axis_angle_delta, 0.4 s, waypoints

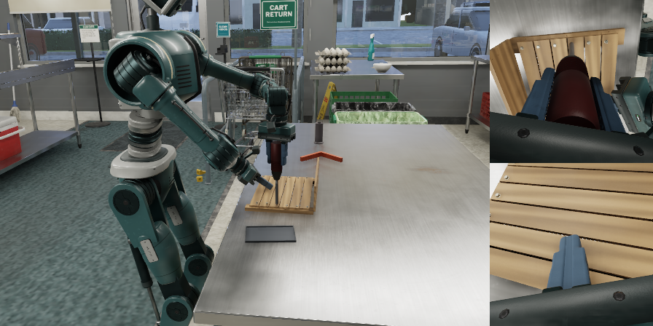R 361 157 33, 72 27 -64, 34 -94 -1, 0. L 399 16 177, 0 2 -100, -93 37 0, 37. Base. Camera 482 -1366 631, -13 94 -32, 99 13 -2

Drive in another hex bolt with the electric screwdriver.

right position: 0.0 -0.2 -0.6; rotation: -0.63 0.76 -0.18 1.0
left position: 0.0 0.0 -1.1; rotation: -0.89 0.46 0.01 0.1; gripper: 0.0
base: 0.0 0.0 0.0
